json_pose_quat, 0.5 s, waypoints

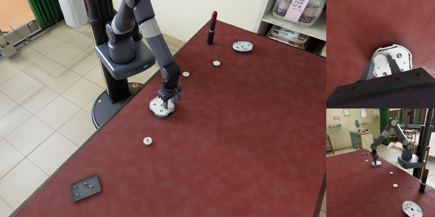R 513 30 41, -1 0 -100, 16 -99 -1, 41. Base. Camera 1134 -415 966, -52 34 -78, 55 84 0
{"arm": {"position": [0.513, 0.030, 0.041], "rotation": [0.003, -0.997, -0.078, 0.004], "gripper": 0.041}, "base": [0.000, 0.000, 0.000]}

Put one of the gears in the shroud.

{"arm": {"position": [0.513, 0.029, 0.040], "rotation": [0.003, -0.987, -0.160, 0.005], "gripper": 0.031}}
